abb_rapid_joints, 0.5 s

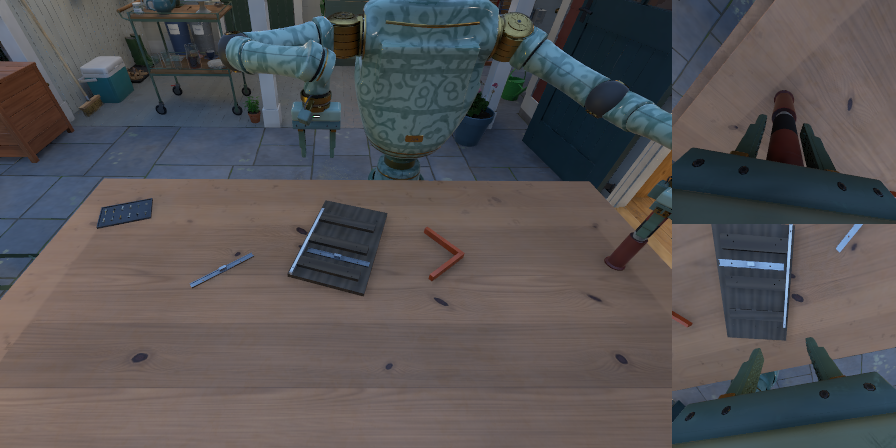R joints 95 68 -80 121 -128 119 14, 410 -308 247, -1 0 -100, -1 -100 0, 59. L joints 70 47 -45 52 100 -117 -110, 569 500 138, 0 0 -100, 56 -83 0, 47. Torso joints 307. Base. Camera 1136 -270 690, -72 1 -69, 0 100 1
T_ROB_R: MoveAbsJ [94.7,67.9,-79.8,121.3,-127.8,119.1,13.6], vmax, fine, tool0;
T_ROB_R: g_MoveTo 59.4;
T_ROB_L: MoveAbsJ [69.6,46.7,-44.5,51.9,99.7,-117.3,-110.5], vmax, fine, tool0;
T_ROB_L: g_MoveTo 47.3;
Set_torso [306.6];
Set_base [0.0,0.0,0.0];

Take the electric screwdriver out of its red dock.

T_ROB_R: MoveAbsJ [94.6,68.0,-79.8,121.4,-127.8,119.1,13.6], vmax, fine, tool0;
T_ROB_L: MoveAbsJ [69.5,46.9,-44.5,52.3,100.0,-117.5,-110.2], vmax, fine, tool0;
T_ROB_L: g_MoveTo 21.6;
Set_base [0.0,0.2,0.0];
